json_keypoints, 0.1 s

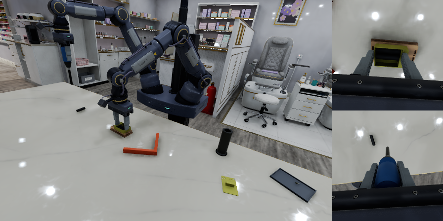R 502 -390 1042, 0 0 -100, -6 -100 0, 37. L 533 27 805, -6 0 -100, -6 -100 1, 54. Base. Camera 978 500 1192, -79 -44 -43, -52 85 8
{"right": {"points": [502.5, -389.9, 1162.0, 503.9, -361.5, 1042.0, 500.5, -418.7, 1042.1]}, "left": {"points": [539.7, 27.6, 924.6, 530.8, -9.7, 805.0, 534.9, 64.0, 804.5]}, "base": [0.0, 0.0, 0.000]}

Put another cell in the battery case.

{"right": {"points": [502.2, -389.6, 1163.1, 502.7, -379.9, 1043.1, 501.6, -399.9, 1043.1]}, "left": {"points": [539.5, 27.4, 940.3, 530.5, -10.8, 820.7, 534.7, 64.8, 820.2]}, "base": [0.1, -0.2, 0.000]}
